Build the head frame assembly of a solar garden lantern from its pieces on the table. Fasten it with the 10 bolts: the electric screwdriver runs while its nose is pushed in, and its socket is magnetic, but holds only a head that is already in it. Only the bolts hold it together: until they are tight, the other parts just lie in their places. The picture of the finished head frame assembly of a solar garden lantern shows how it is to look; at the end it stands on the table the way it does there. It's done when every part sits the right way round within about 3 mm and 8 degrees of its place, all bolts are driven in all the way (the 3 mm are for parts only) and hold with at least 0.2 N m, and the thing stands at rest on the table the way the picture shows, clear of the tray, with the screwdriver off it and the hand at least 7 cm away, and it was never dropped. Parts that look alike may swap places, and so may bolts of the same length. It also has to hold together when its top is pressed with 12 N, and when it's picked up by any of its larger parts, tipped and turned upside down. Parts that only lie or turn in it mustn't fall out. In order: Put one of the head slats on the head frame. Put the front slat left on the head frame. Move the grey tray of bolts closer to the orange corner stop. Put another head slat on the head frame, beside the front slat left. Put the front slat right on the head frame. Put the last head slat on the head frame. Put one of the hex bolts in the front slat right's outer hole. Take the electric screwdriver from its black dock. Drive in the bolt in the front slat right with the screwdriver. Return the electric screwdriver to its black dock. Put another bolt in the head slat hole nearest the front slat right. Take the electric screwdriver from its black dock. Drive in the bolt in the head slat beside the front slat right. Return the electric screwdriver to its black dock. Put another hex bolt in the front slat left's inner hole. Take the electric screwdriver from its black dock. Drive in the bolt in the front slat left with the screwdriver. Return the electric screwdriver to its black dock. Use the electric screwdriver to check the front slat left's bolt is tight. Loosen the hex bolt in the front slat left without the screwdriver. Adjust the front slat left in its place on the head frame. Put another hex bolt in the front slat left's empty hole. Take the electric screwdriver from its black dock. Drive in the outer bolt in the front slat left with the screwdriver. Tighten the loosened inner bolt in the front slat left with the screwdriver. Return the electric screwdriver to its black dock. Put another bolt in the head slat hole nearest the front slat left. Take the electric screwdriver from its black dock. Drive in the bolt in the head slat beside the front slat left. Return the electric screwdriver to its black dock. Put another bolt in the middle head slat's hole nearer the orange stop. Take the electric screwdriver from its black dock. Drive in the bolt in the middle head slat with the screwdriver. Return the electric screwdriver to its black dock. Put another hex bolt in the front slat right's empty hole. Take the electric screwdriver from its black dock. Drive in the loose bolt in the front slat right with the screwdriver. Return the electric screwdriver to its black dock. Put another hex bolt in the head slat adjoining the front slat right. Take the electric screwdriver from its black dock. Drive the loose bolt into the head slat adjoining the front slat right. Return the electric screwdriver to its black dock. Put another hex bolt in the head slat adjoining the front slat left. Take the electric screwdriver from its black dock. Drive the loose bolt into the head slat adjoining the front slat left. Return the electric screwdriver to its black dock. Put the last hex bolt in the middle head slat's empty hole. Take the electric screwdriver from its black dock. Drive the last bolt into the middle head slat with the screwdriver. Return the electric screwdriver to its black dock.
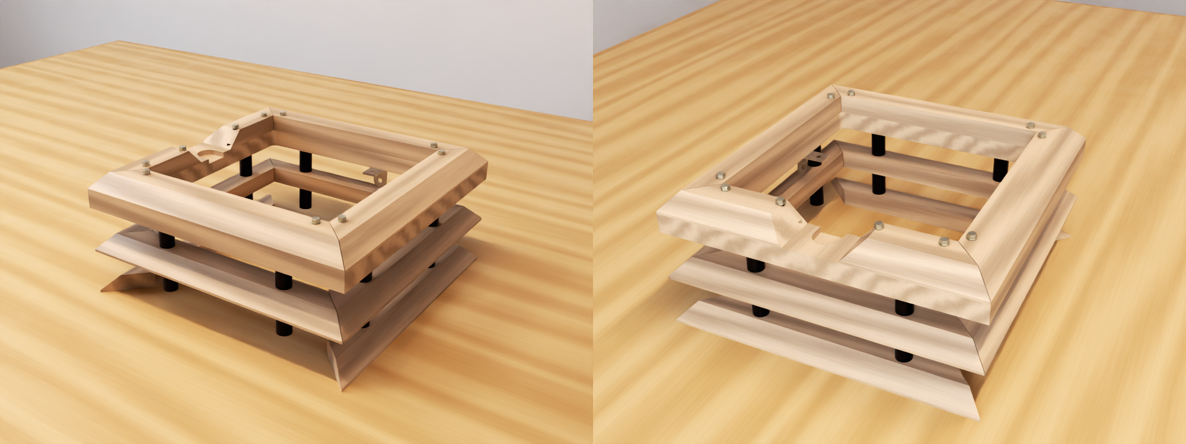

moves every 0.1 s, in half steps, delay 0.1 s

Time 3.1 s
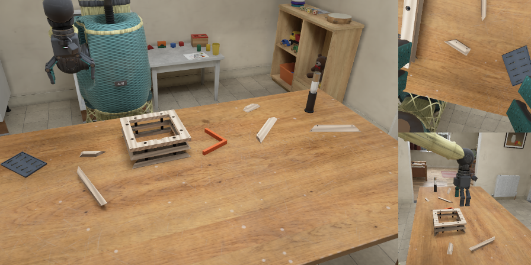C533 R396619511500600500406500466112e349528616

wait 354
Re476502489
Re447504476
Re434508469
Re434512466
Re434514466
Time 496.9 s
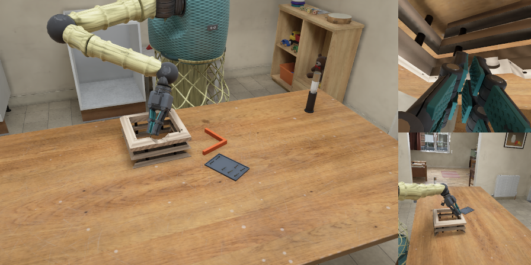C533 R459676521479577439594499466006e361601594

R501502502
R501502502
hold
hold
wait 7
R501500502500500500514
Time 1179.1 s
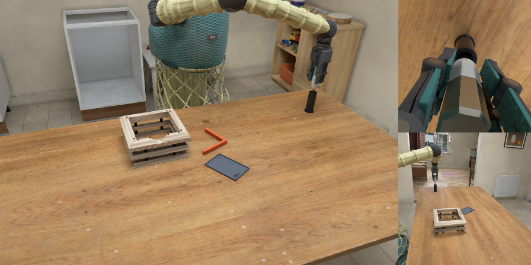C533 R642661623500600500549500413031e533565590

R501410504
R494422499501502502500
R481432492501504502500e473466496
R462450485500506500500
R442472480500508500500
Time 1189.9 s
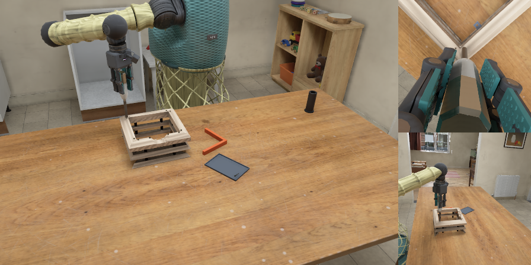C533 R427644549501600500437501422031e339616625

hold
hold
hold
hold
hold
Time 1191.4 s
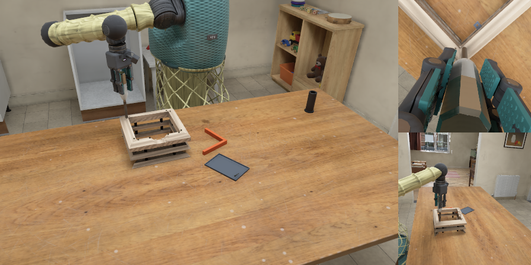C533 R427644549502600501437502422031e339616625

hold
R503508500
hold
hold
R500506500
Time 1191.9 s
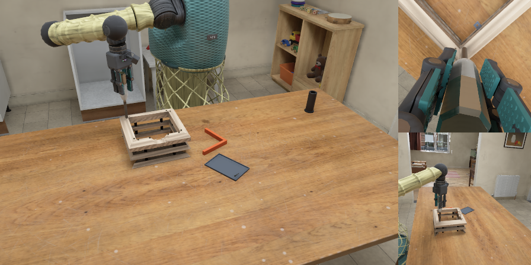C533 R428644549501600501437501422031e339615625

hold
R500508500
R501508502
hold
hold
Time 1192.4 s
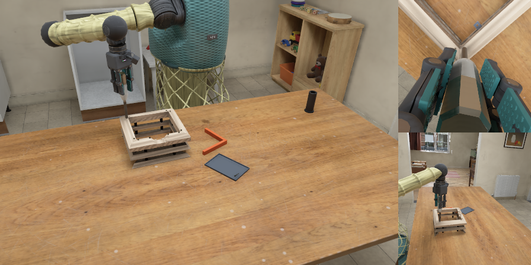C533 R427645549501600501437501422031e339616625

hold
hold
hold
R502508499
hold
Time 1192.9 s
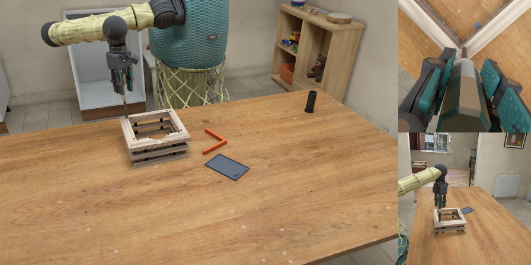C533 R427645549501600501437501422031e339616625

R501506502
R501506502
hold
hold
R500508500
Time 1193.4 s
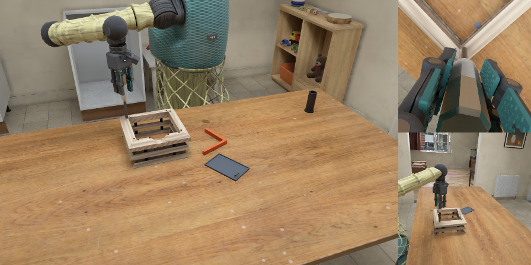C533 R427645549501600501437501422031e339616625

hold
hold
hold
hold
hold
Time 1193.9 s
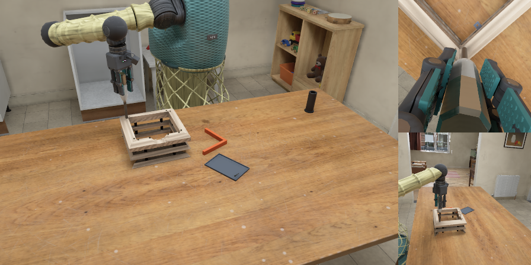C533 R427645549501600501437501422031e339616626

hold
R500508500
hold
hold
R503508500
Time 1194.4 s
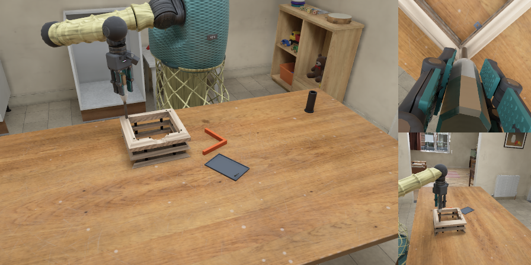C533 R427645549501600501437501422031e339616626

hold
hold
hold
hold
hold
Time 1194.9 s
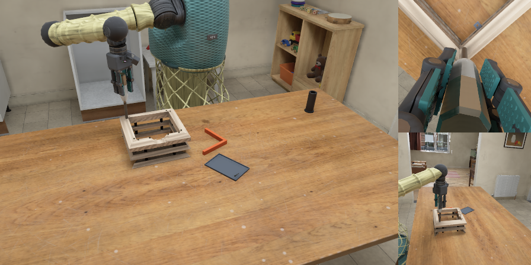C533 R428645549501600501437501422031e339616625

hold
hold
hold
hold
R502508499
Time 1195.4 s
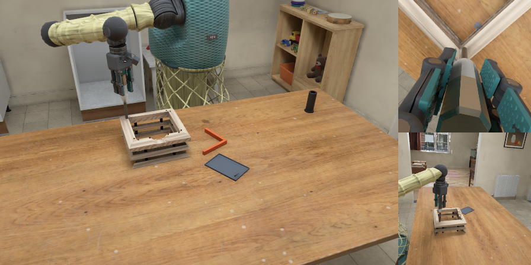C533 R428645549501600501437501422031e339616625

hold
hold
R501508502
hold
hold
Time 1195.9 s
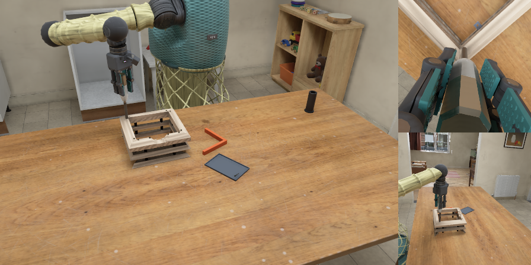C533 R428645549501600501437501422031e339616625

hold
hold
hold
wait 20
R500504500
R500500500
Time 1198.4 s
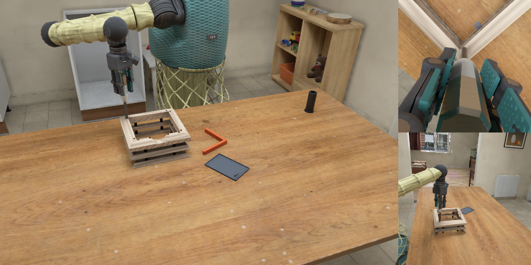C533 R428645549501600501437501422031e339616625

R500496500
R501490502
R501482502
R501470502
R503454500
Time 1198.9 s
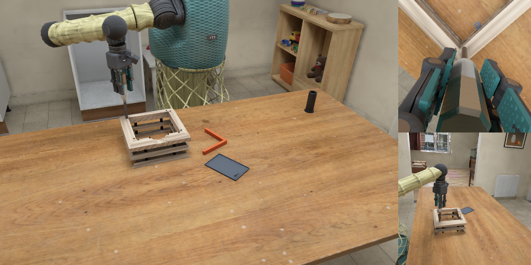C533 R427644549502600501437502422031e339616625

R506444501
R506438501
R508440504
R520450509500498500500
R534464514500494500500
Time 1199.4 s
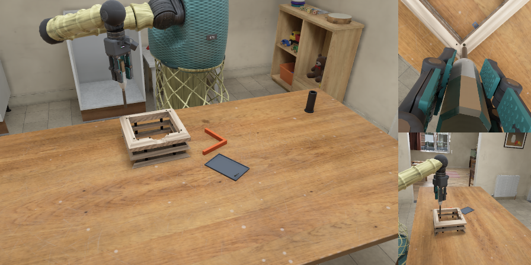C533 R428630549502600501437502422031e340610622

R551482518500492500500
R564494522500490500500
R581500527500488500500
R593500533500486500500
R599498536500484500500
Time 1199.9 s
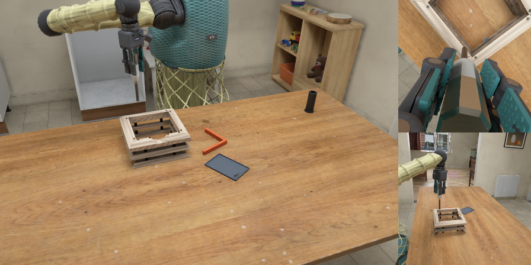C533 R445626555501600501445501417031e346595613

R599496536500484497500
R599498536500484497500
R599502536500484497500e553430452
R601500536499484498500
R604500537499484498500
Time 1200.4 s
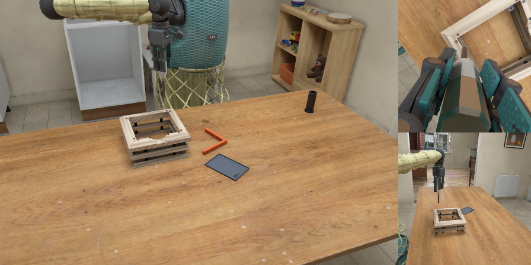C533 R468626563501600500456501410031e356579604

R604498537502482499500
R604500537502482499500e585434452
R604498537499484498500
R604498537499484498500
R604494537500484497500e597444458
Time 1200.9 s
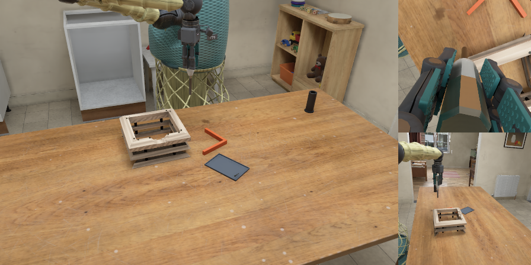C533 R496627573500600500470500404031e377559590

R604494537502484499500
R603494535500484497500e603456465
R604496537500484497500
R603496535499484498500e608466472
R603496535499484498500
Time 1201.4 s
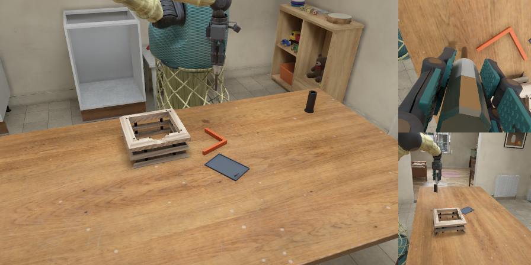C533 R523626582501600501485501401031e405545580

R602498533502484499500e606476478
R599496533502484499500
R602496533499484498500e605484487
R601496536499484498500
R601498536499484498500e607492493
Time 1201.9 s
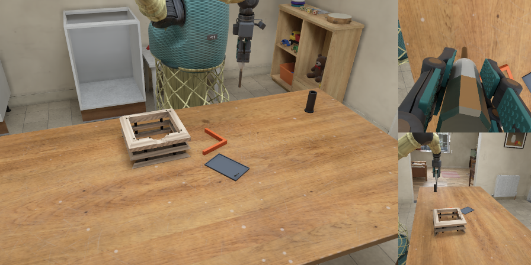C533 R550625591500600501500501400031e435538575

R601498536500484497500
R601500536500484497500e605500500
R603500535499484498500
R603500535500484500500e606506507
R603498535500484500500
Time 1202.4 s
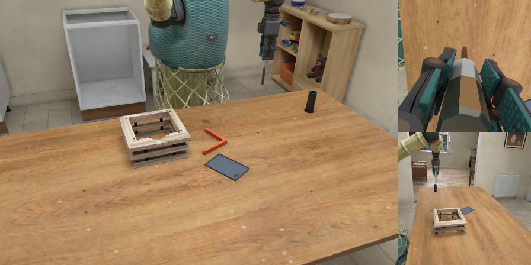C533 R577626601500600500514500401031e464536575

R600496535500484497500e598510513
R600494535500482497500
R602496533499484498500e597516522
R606498535499484498500
R609496536499484498500e599520530
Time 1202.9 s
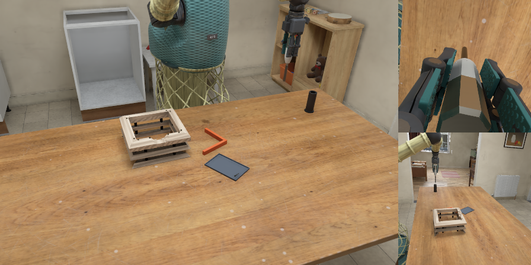C533 R604626610499600501529501404031e492539579

R606494535499484498500
R596496533500484497500
R589498531500486497500e578524532
R575500526499488498500
R563502521499490498500
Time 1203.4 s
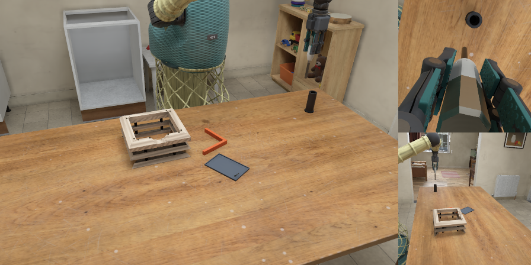C533 R633626620499600501544501410031e521546590

R548506515500492497500
R534516511500494497500e532524510
R518536503
R506552501
R500564500e510530490
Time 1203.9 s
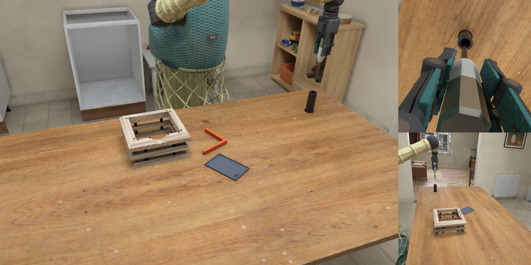C533 R642631623500600501548501413031e528550593

R499570498
R499578498
R502578499e514538491
R500574503
R498566501
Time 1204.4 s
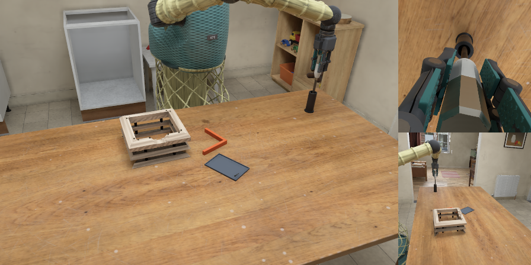C533 R643651623500600501548501412031e531559591

R498560501e512532496
R500550500
R500542497
R499530498
R498520501
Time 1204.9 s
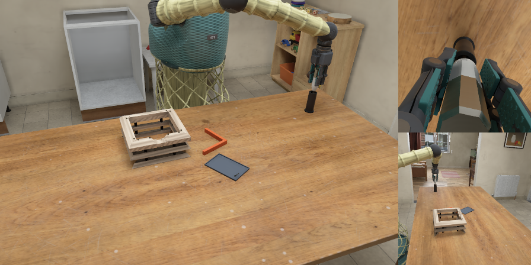C533 R643666622500600501548501412031e534567590

R498512501
hold
R500500500
hold
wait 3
R500498500500500500518
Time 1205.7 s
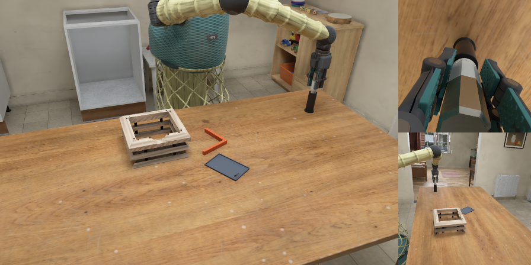C533 R642670623500600501548501412031e535568590

R500500500
hold
hold
hold
hold
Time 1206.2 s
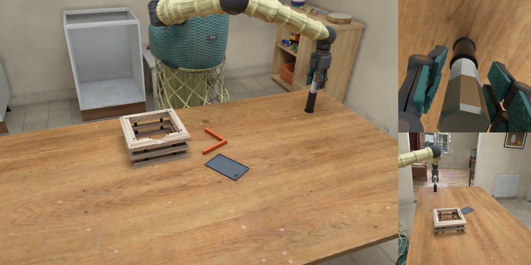C533 R642670623500600501548501412050e535569590

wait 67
R500496500e499504498
R500490500
R500476500
R500458500
R500442500e490472500
R500426500
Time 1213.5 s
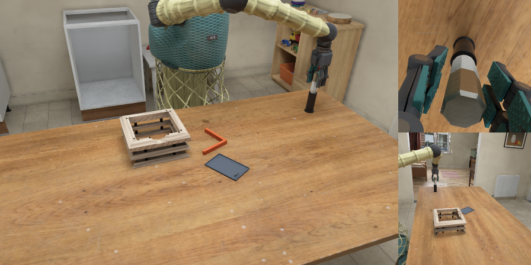C533 R642665622500600501548501412050e534566590

R499420498e484464503
R495418497
R486430486502498499503
R474452467505498496503e455484472
R461478452506496495495
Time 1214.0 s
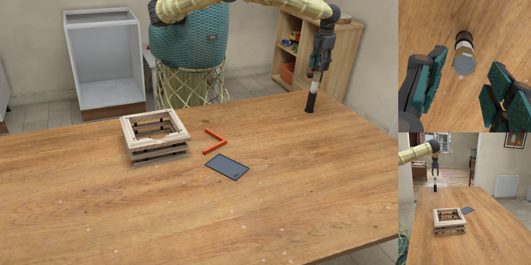C533 R641645621501600501549500413051e528556590

R451504439508496494500
R447520435509496492492e426526444
R443528430509496492500
R443530423509494492500e418538443
R441528424508494491500
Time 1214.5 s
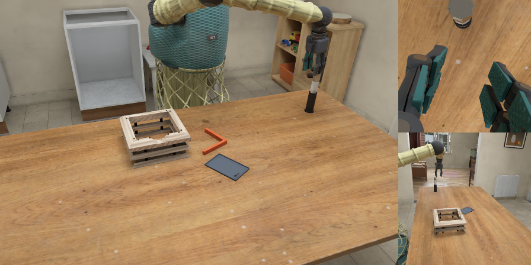C533 R628646605507599508552503415043e510560577

R441528427510494490495e414540451
R438528427510496490500
R437530425508496491500e412546458
R437532425509494492500
R438532424508494491496
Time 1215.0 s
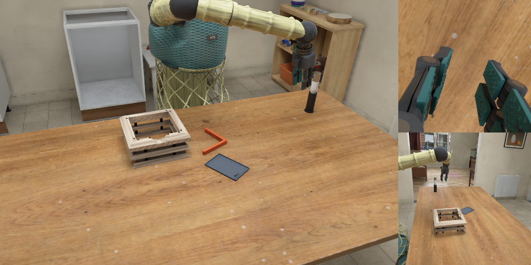C533 R612653585516597517557505418039e486570564

R440530423508496491500e417548474
R440528423510496490500
R436530421510494490500
R435528419508494491495e422548486
R436526421508496491500
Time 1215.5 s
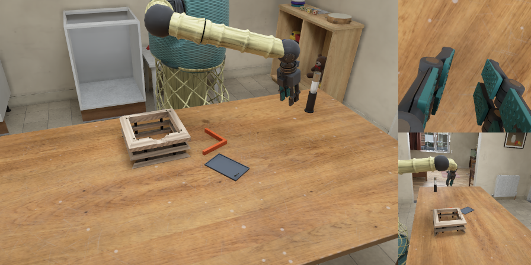C533 R595662564523594526561506421035e464583557

R439526421508496491500
R440526420507494489500e439546495
R441526421507494489496
R439528421508496488500e449548500
R440532423508496488500
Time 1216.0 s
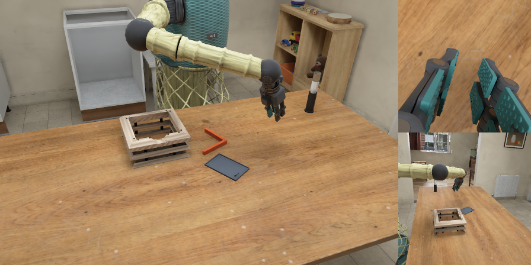C533 R578669542531589534566506425026e447595556

R440530423507496489500
R440526423507496489495e468540502
R437528425507496489500
R433528423507496489500
R436524421507496489500
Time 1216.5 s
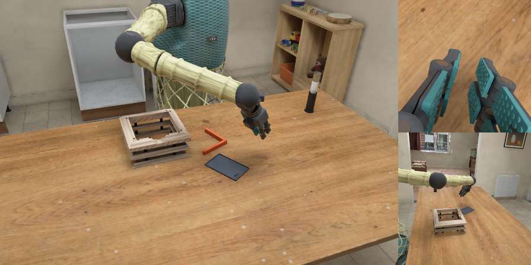C533 R561677522538582542569504428021e437607556

R438528424507496489496e497540503
R442528426507496489500
R444530427507496489500
R447528435505496491500
R456524446504498492497
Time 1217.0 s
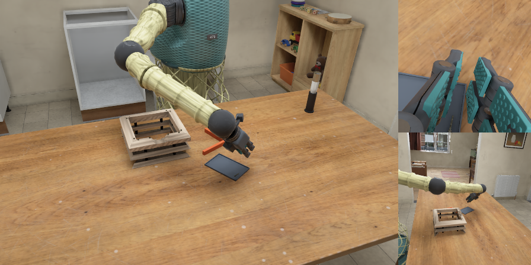C533 R544684501545575549572502431017e436616557

R465526456503498495500e524530501
R476534470502498496500
R489536483
R495532494
R500522500
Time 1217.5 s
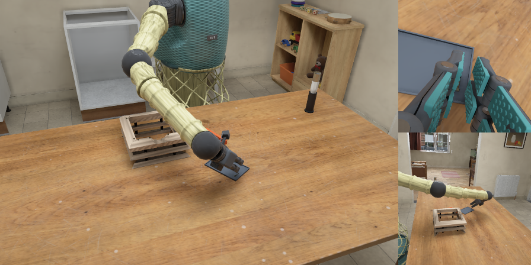C533 R536692490548570552574500432014e442624557

R503512503
hold
hold
hold
hold
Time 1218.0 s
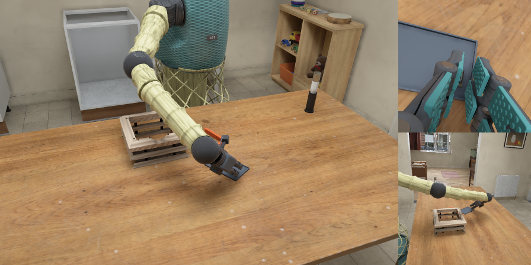C533 R535696490548571552574500432014e443625557

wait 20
R500500500500500500503
R503502503
R508504509500502500496
R510508510500504500500
R510512510500504500500
R508512507500504500500
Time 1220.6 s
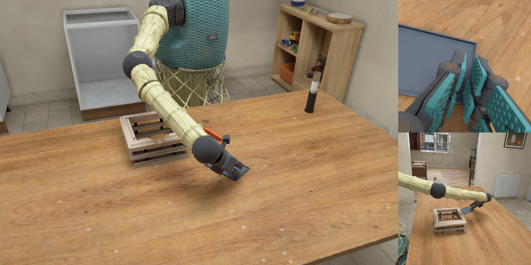C533 R537697491549571551573500431010e442625557

R502506506500504500500
R500500503500506500500
R498498501500506500500
R498498501500506500500
R500500503500506500500
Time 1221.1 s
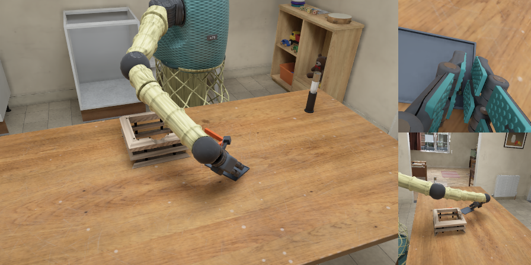C533 R537698492551571549570500428010e440626558

R500498503500506500500
R500498503500508500500
R500498500500508500500
R498500501500506500500
R500500503500506500500
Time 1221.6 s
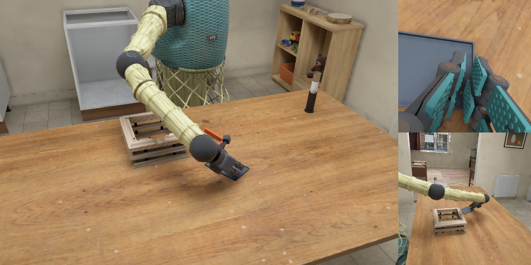C533 R537698492554571546565500424010e436625558

R500500503500506500500
R500498503500506500500e485506504
R500498503500506500500
R500500503500506500500
R501498502500506500500
